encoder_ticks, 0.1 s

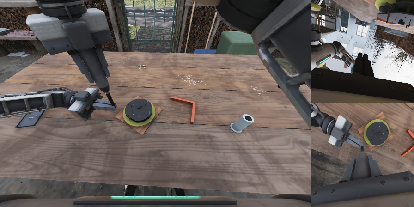R joints 113 -14 -83 70 -69 99 51, 346 147 281, 0 -1 -100, 59 -81 0, 31. L joints 81 68 -114 101 3 67 57, 347 155 146, -18 -98 -1, 98 -18 0, 2. Torso joints 329. Base. Head 0 50. Camera 117 0 438, 64 0 -77, 0 -100 0
3338,1894,1107,2842,1266,3178,2624,31,2974,2822,756,3202,2083,2812,2700,2,329,0,0,2048,2048,2618

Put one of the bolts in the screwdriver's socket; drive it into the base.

3333,1897,1105,2849,1264,3170,2627,21,2968,2819,757,3199,2088,2813,2695,3,329,0,0,2048,2048,2617
